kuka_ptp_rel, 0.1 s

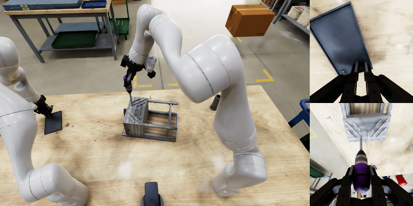R joints 73 32 61 79 -49 74 -114, 468 82 322, 10 38 -92, -97 26 0, 33. L joints -21 50 21 86 -22 48 -129, 519 620 31, 0 0 -100, 3 100 0, 12. Camera -84 -5 821, 63 -4 -77, -7 -100 0

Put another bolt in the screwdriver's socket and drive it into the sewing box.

R: GRIP(21.8)
L: PTP_REL {A1 0.01, A2 0.16, A3 -0.03, A4 -0.06, A5 -0.06, A6 -0.10, A7 -0.01}
